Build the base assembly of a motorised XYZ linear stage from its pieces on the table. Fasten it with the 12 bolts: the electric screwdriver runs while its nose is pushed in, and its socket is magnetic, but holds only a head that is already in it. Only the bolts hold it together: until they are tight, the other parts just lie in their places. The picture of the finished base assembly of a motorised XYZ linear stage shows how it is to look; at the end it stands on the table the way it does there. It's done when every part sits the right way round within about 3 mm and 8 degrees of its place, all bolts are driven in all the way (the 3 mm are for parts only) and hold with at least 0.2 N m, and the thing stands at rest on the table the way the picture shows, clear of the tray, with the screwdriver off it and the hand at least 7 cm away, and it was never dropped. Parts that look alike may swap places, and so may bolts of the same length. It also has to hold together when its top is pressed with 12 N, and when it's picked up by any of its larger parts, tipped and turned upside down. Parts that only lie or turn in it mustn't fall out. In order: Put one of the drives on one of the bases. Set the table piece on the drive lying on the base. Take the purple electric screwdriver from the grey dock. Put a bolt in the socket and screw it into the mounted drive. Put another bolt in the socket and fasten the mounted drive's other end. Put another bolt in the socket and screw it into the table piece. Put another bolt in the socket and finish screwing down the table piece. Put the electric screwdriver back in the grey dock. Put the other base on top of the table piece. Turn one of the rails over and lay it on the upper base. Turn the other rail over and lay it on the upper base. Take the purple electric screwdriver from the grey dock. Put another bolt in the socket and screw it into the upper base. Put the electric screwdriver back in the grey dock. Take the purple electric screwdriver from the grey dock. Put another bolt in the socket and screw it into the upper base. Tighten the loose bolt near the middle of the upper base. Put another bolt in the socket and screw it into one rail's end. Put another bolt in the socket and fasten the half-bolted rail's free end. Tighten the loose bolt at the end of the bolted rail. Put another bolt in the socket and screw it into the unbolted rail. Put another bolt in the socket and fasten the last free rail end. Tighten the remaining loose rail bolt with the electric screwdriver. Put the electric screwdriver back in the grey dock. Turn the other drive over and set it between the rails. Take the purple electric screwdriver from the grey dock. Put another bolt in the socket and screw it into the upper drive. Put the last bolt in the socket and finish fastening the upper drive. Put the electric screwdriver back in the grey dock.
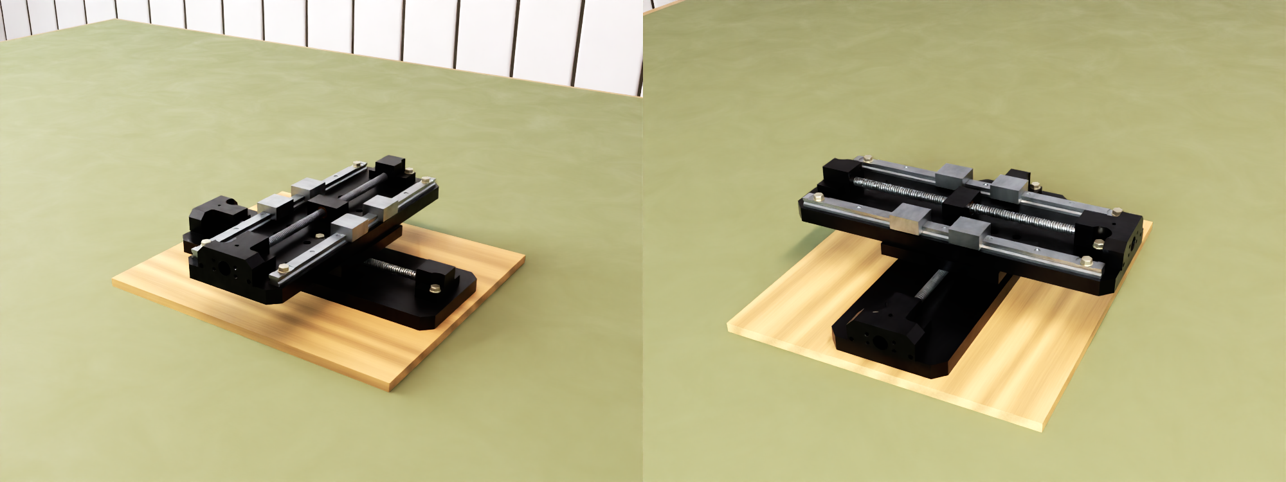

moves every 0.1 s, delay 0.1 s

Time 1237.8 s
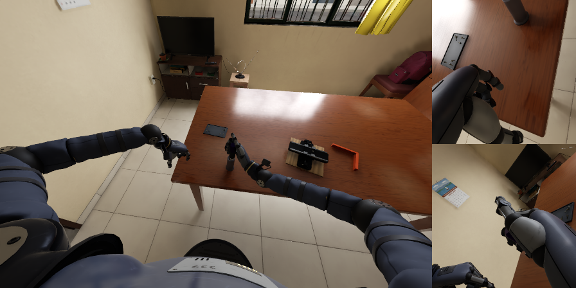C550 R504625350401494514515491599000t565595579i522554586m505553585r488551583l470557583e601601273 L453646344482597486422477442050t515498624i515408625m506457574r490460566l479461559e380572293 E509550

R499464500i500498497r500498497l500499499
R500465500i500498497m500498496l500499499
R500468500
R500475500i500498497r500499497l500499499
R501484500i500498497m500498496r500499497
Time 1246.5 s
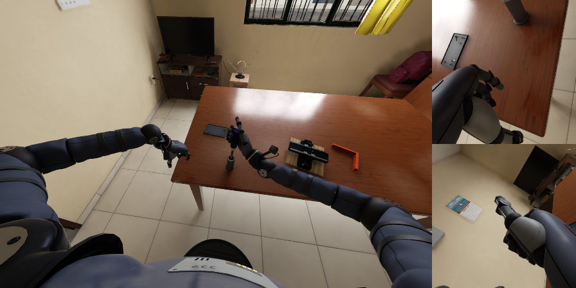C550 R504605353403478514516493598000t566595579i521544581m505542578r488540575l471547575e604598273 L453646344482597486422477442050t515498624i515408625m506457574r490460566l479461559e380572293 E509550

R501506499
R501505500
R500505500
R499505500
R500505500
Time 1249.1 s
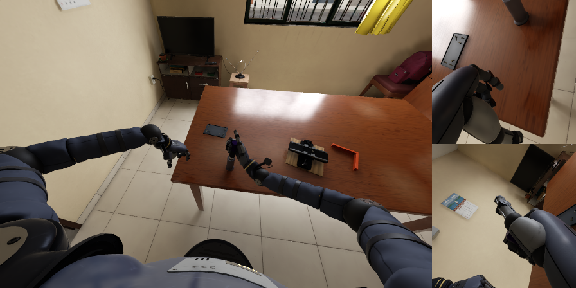C550 R505623353403478514516493598000t566595579i522544581m505542578r488540574l471547575e598603274 L453646344482597486422477442050t515498624i515408625m506457574r490460566l479461559e380572293 E509550

R500504499
R499505499
R500504500
R500504500
R500505500
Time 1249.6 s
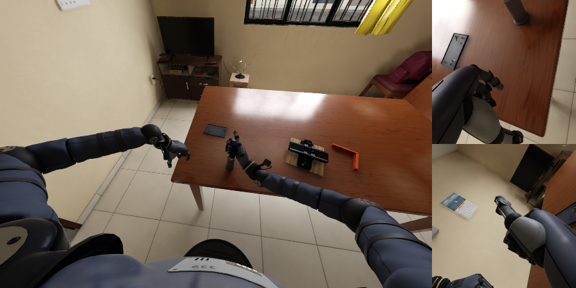C550 R504625353403478514516493598000t566595579i522544581m505542578r488540574l471547575e597604275 L453646344482597486422477442050t515498624i515408625m506457574r490460566l479461559e380572293 E509550

R500507500
R500500500i500499495
hold
hold
R501500500r500500496
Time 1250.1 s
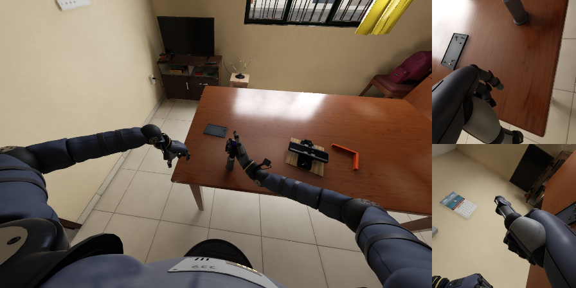C550 R504625353403479514516493598000t566595579i522544581m505542578r489540574l471547575e597604274 L453646344482597486422477442050t515498624i515408625m506457574r490460566l479461559e380572292 E509550

Rl500499499
hold
hold
Rl500499498
hold
R501501502501499501500m500500495
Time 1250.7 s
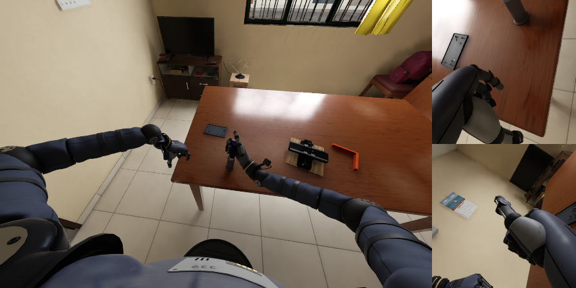C550 R504625353403479514516493598000t566595579i522543581m505542578r489539574l471546575e597604275 L453646344482597486422477442050t515498624i515408625m506457574r490460566l479461559e380572293 E509550

R500502504
R498502503
R496499500i500499495m500500494r500500496
R497498497
R498498496
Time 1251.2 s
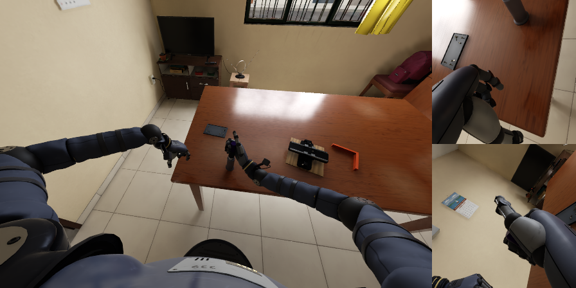C550 R504626354403478513515493599000t566595579i522543581m505541577r489539574l471546575e595604275 L453646344482597486422477442050t515498624i515408625m506457574r490460566l479461559e380572292 E509550

R499499496r500500496
R500499496
R501499496
R502500496
R503501497
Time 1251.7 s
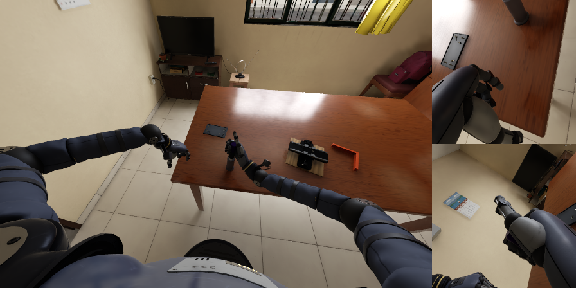C550 R504625353403478513515492599000t566595579i522543580m505541577r489539574l471546574e596604275 L453646344482597486422477442050t515498624i515408625m506457574r490460566l479461559e380572292 E509550

R504501498
R504501500
R503501501
R502501502
R501500503
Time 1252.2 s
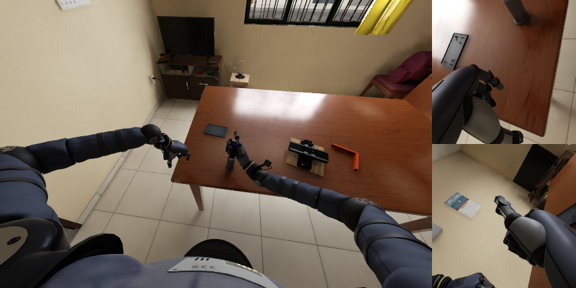C550 R505625353404477512515492599000t566595579i522543580m505541577r489539574l471546575e596604275 L453646344482597486422477442050t515498624i515408625m506457574r490460566l479461559e380572293 E509550

R500500503
R499500502
R498499499
R499499496r500500496l500499498
hold
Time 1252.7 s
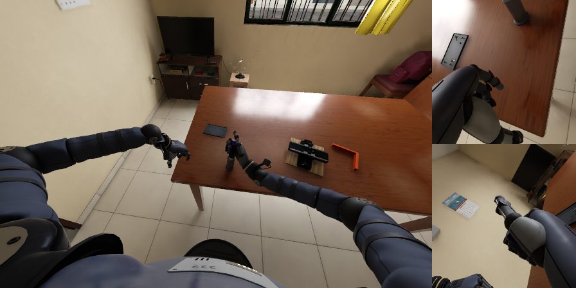C550 R504625353404477513515493599000t566595579i522543580m505541577r489539574l471545574e596604275 L453646344482597486422477442050t515498624i515408625m506457574r490460566l479461559e380572292 E509550

hold
hold
R500500499r500500495
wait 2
R500502499
R500504499
R501505499
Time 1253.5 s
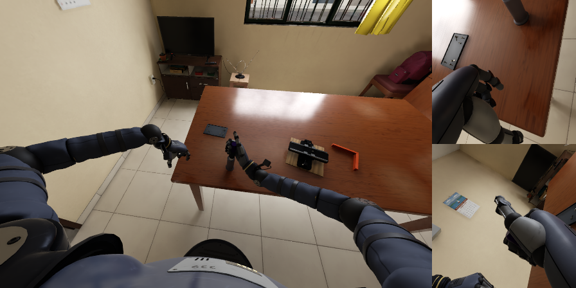C550 R504626353403477513515492599000t566595579i522543580m505541577r489538573l471545574e596604275 L453646344482597486422477442050t515498624i515408625m506457574r490460566l479461559e380572293 E509550

R501505499
R501505499
hold
hold
hold
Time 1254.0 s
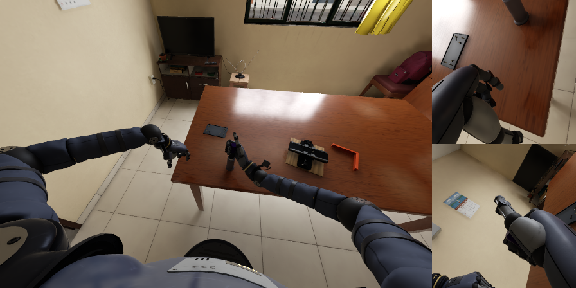C550 R504627353403478512514491599000t566595579i522543580m505541577r489538573l471545574e595604275 L453646344482597486422477442050t515498624i515408625m506457574r490460566l479461559e380572293 E509550

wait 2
Rt499500501m500501496r500501496
Ri500504501m500505503r500504503l500502500
Ri501513508m500514514r500510511l500504502
Rt499500501i501516510m500517516r499517515l499506504
Rm499515513r499515512l499505503
Ri500508504m499510507r499509507
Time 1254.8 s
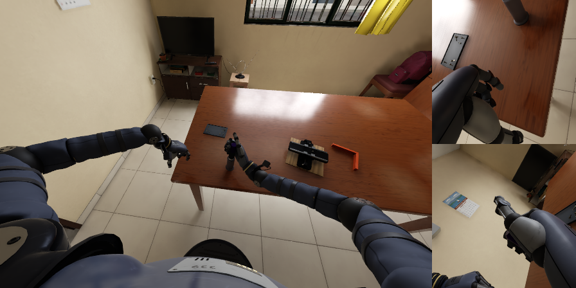C550 R504627353403478512515492599000t567594579i522553588m505553590r489548584l471549577e595604275 L453646344482597486422477442050t515498624i515408625m506457574r490460566l479461559e380572293 E509550

Rt499501501i500512509m500514511r500511511l498511508
Rt498501501i500516511m500519514r499522516l497518512
Rt496502501m501516511l498515509
Rt498501500i501511505m500513506l499508504
Ri501507504m500507503l500502501
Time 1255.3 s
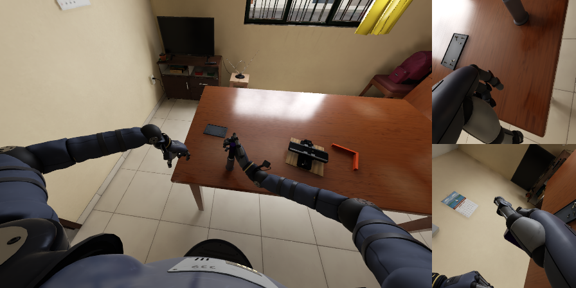C550 R504628353403478513515493599000t565595580i522573601m505577608r487574605l468567590e595604275 L453646344482597486422477442050t515498624i515408625m506457574r490460566l479461559e380572293 E509550

hold
Rt500500499i500502501l501500501
Rm500501500
hold
hold
hold
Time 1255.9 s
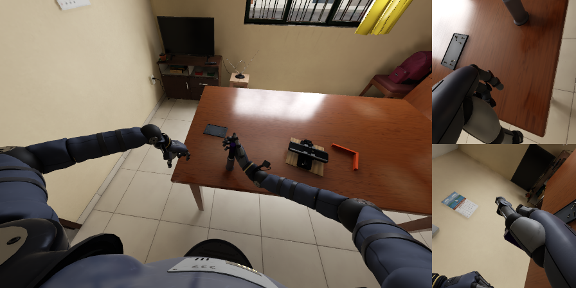C550 R504628353403478513515493599000t564596580i523580605m505584611r487578606l469569591e595604275 L453646344482597486422477442050t515498624i515408625m506457574r490460566l479461559e380572293 E509550

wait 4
R502500501
R507501504
R511502506
R512502507
R510503506500500498500
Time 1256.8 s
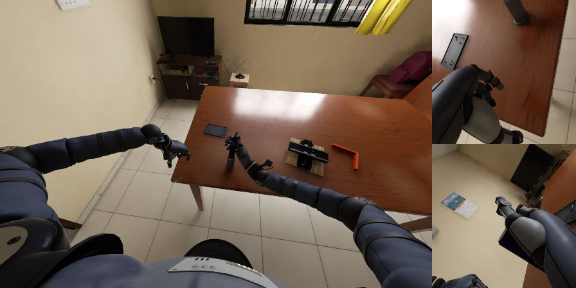C550 R508628355403478513515493599000t564595579i523581605m505584611r487578606l469569591e596604275 L453646344482597486422477442050t515498624i515408625m506457574r490460566l479461559e380572293 E509550

R506505502500500494500
R502507497499500490500
R498507494499500488500
R495505493499501490500
R491503492
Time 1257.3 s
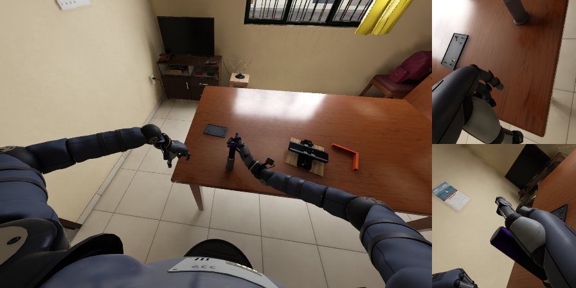C550 R509632355401492514514491599000t564595579i523581605m505584611r487578606l469569591e599601275 L453646344482597486422477442050t515498624i515408625m506457574r490460566l479461559e380572293 E509550

R489501492500500498500
R488500493
R490500494e497503500
R494500496
Rt500500501
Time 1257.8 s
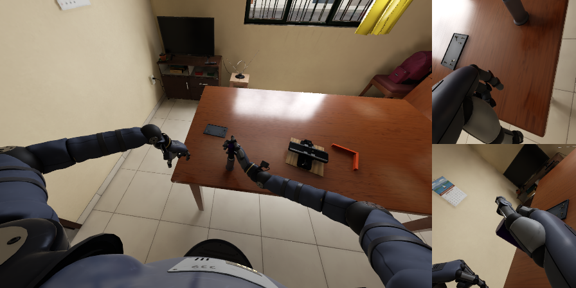C550 R504632351401495514515491599000t564596579i523581605m505584611r487578606l469569591e599604273 L453646344482597486422477442050t515498624i515408625m506457574r490460566l479461559e380572293 E509550

hold
hold
hold
Ri499489494m500488494r501488494l501491494
Ri499482487m500480486r501481486l502485488
Ri500495497m500494496r500495496l500496497
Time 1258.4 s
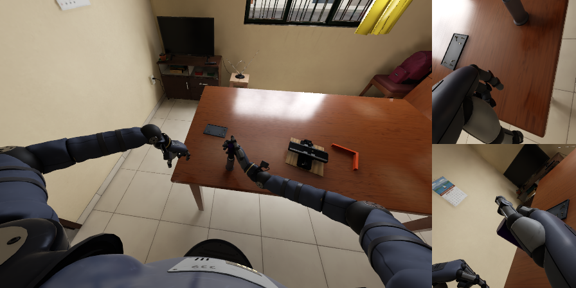C550 R504632351401495514514491599000t565596579i523578604m505581610r487575604l469567590e599603273 L453646344482597486422477442050t515498624i515408625m506457574r490460566l479461559e380572293 E509550

Ri500496498m500496497r500497497l500497498
Ri500496497m500496497r500497497l500497498
Ri500495496m500495496r500495496l500497498
Ri500495496m500495495r500495496l501496497
Ri500496496m500495495r500496496
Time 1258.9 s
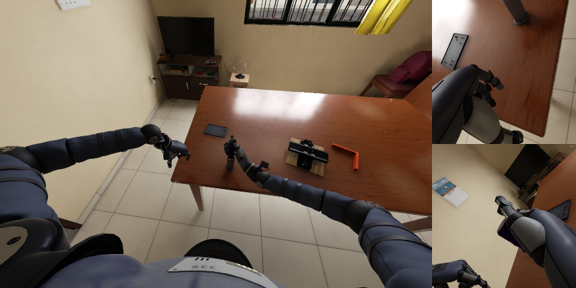C550 R504632351401494514514491599000t565596579i522565595m505566599r488561594l469560586e598603273 L453646344482597486422477442050t515498624i515408625m506457574r490460566l479461559e380572293 E509550

Ri500496496
Rm500497497r500498497
Ri500497497m500497497r500498497
Rm500497497r500498497
Ri500497497m500497497
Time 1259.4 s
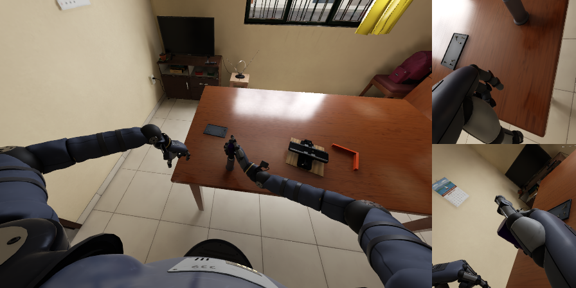C550 R504632351401494513514491599000t566596579i522562594m505561593r487557590l470559586e598603273 L453646344482597486422477442050t515498624i515408625m506457574r490460566l479461559e380572292 E509550

Ri500497497m500497497r500498497
Rm501497497
Ri500497497m501497497r501498497
Rm500497497
Ri500497497r500498497
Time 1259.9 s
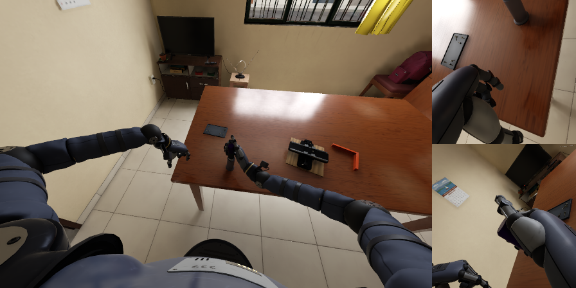C550 R503632351401493513514491599000t566596578i522561593m506557591r488556588l470558585e598603273 L453646344482597486422477442050t515498624i515408625m506457574r490460566l479461559e380572292 E509550

Rm499498496l500498499
Ri499497497m499498496r500498497
hold
R501499498m500498496r500498497
R501494498i500497497m500498496l500498499
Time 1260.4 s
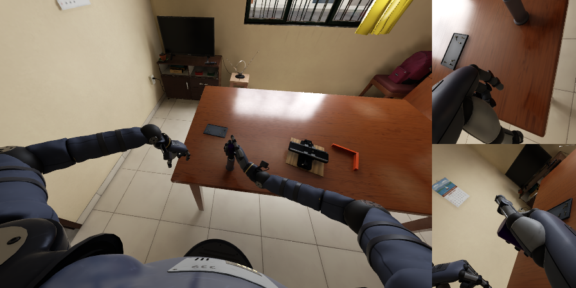C550 R503632351401493513514491599000t566596578i522559593m505556590r489554588l470557585e598603273 L453646344482597486422477442050t515498624i515408625m506457574r490460566l479461559e380572292 E509550

R502485498m500498496r500498497
R502473499i500497497
R502466500i500497496m500498496r501498497l500499499
R502463501l501499499
R503464501i500497496m500498496
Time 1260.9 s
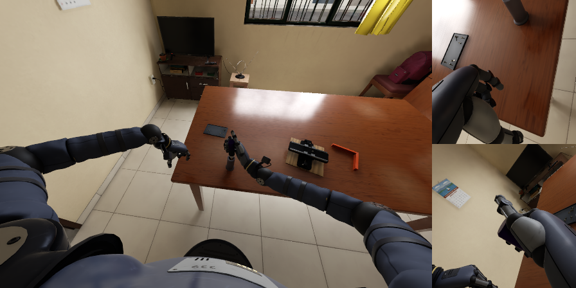C550 R503622351401493514514492599000t566596578i522557592m505554589r488552586l470555584e602602272 L453646344482597486422477442050t515498624i515408625m506457574r490460566l479461559e380572293 E509550

R503466500m500498496r500498497l500499499e510496493
R503473499l500499499
R504481500i500497496m500498496r500498497
R502489500m500498496r500498497l500499499
Rl500499499
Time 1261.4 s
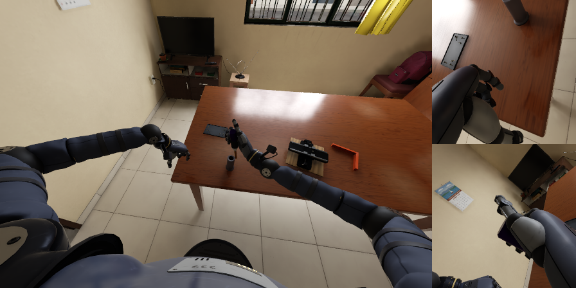C550 R503607351401495514514491599000t566596578i521554591m505551587r488550584l470554583e605601269 L453646344482597486422477442050t515498624i515408625m506457574r490460566l479461559e380572293 E509550

R500498500500500499500i501498496m500498496r500499497
Ri500498496r500499497l500499499
Ri500498496m500498496r500499497l500499499
Ri500498496r500499497
Ri500498496m500498496r500499497l500499499
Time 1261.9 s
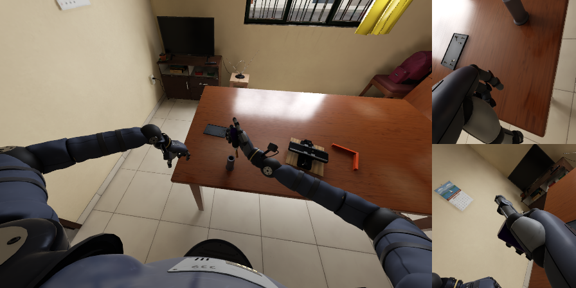C550 R504606350401495514514491599000t566596578i522552590m505549586r488548582l470552581e606601268 L453646344482597486422477442050t515498624i515408625m506457574r490460566l479461559e380572293 E509550

Ri500498496r500499497
Ri500498496m500499496r500499497l500499499
Ri500498496m500499495r500499497l501499499
Ri500498496r500499497
Ri500498496m500499495r500499497l500499499
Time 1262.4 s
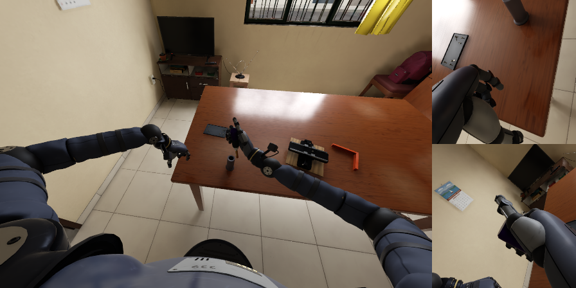C550 R504606350401495514514491599000t566596578i522550589m505546584r488545580l471551580e606601268 L453646344482597486422477442050t515498624i515408625m506457574r490460566l479461559e380572293 E509550

Rr500499497l500499499
Ri500498496m500499495r500499497l500499499
Ri500498495r500499497l500499499
Rm500499495r500499496l500499499
Ri500498495l500499499
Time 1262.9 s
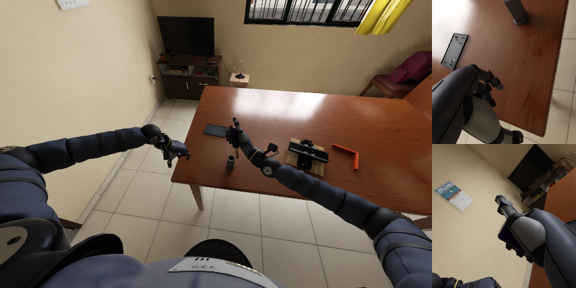C550 R504606350401495514514491599000t566596578i522548588m505544583r488543579l471550579e606601268 L453646344482597486422477442050t515498624i515408625m506457574r490460566l479461559e380572293 E509550

Rm500499495r500499496l500499499
Ri500498495l500499499
Rm500499495l500499499
Ri500498495r500499496l500499499
Rm500499495
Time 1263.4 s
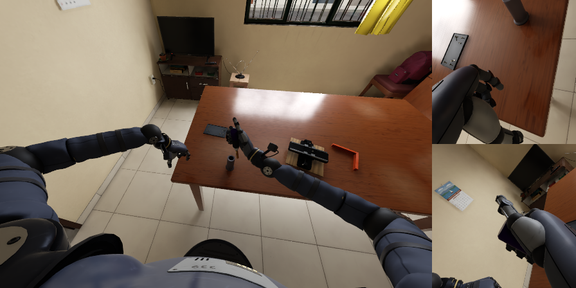C550 R504606350401495514514491599000t565597578i521546587m505542582r489541578l471548577e606601268 L453646344482597486422477442050t515498624i515408625m506457574r490460566l479461559e380572293 E509550

Rm500500494l500499499
Ri500498495m500500494r500500496l500499499
Rm500500494r500500496
Ri500499494l500499499
Ri500499494m500500494r500500496
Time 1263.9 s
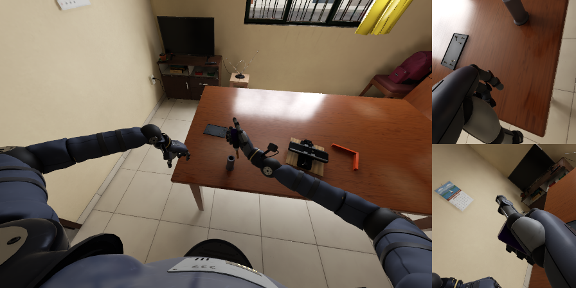C550 R504606350401495514514491599000t565597578i521544586m505541581r489540577l471547576e606601268 L453646344482597486422477442050t515498624i515408625m506457574r490460566l479461559e380572293 E509550

Rl500499499
Ri500499494m500500494r500500496
Ri500499494l500499499
Rm500500494r500500496
Rl500499498
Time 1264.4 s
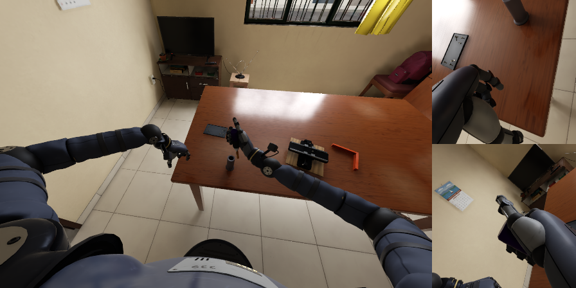C550 R504606350401495514514491599000t565597578i521543586m505540580r489539576l471546575e606601268 L453646344482597486422477442050t515498624i515408625m506457574r490460566l479461559e380572293 E509550

Ri500499494r500500495
Rm500500494
hold
Rr500500495
Ri500499494m500500494
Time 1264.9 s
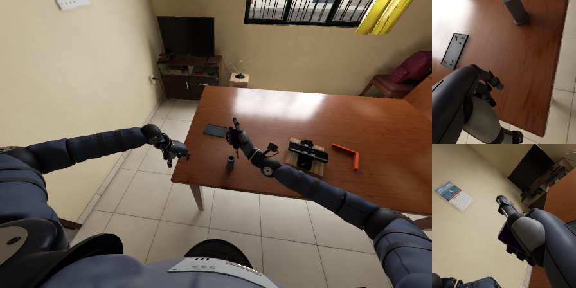C550 R504606350401495514514491599000t564597578i521542585m505539580r489538575l471545574e606601268 L453646344482597486422477442050t515498624i515408625m506457574r490460566l479461559e380572293 E509550

hold
hold
Rm500500494
Rr500500495
hold
